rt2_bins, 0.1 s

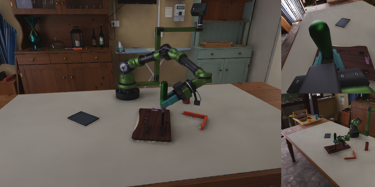R 470 135 148, 0 -86 -51, -100 -1 1, 32. Camera 1257 -93 507, -92 14 -36, 15 99 0

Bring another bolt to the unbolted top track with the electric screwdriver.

0 128 128 126 128 128 128 194
